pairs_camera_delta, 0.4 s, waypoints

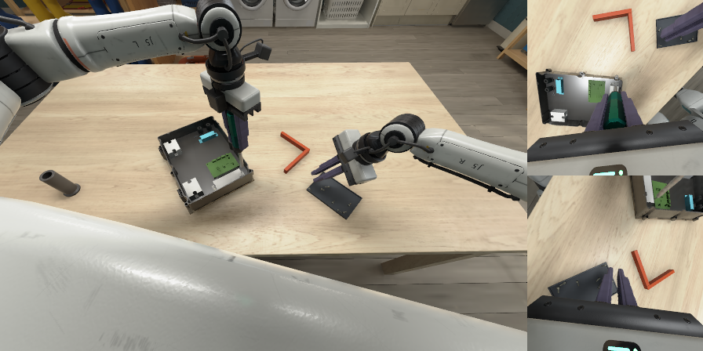R 164 1 605, -39 32 86, -24 -94 24, 11. L -66 -91 517, 1 54 84, 72 58 -38, 29. Base. Camera 570, 0 -54 -84

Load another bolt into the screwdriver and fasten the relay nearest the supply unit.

R: position x=+50 y=+49 z=-12 rotation rx=-6.1 ry=+7.6 rz=-26.7 | L: position x=+0 y=+0 z=-1 grip=-29 | base forward=+0 left=+0 turn_left=+0.0
